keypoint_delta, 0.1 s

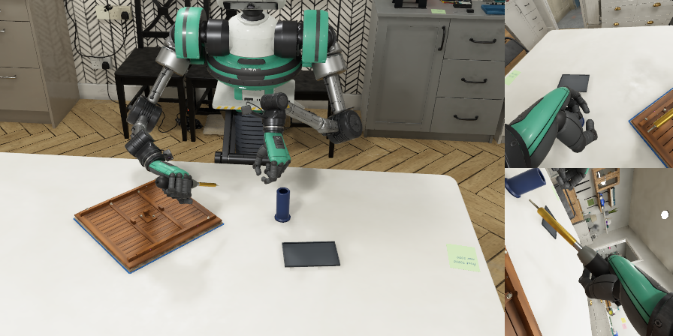R -191 887 1211, 12 74 -66, 87 -40 -29, 0, tips 36 65 103, 20 38 69, 5 36 70, -9 30 67, -21 28 66. L 20 891 1356, -41 91 -5, -50 -18 85, 5, tips 17 -33 107, 18 -61 108, 6 -43 74, -10 -40 66, -21 -39 59. Base. Camera 1027, 0 53 85, 100 0 0

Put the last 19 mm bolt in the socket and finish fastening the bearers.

R498481492461491493462495490t497508496i501508487m500507482r499513483l498513482 L537471475514508511512505499i500500500m500500500r500500499l500500499
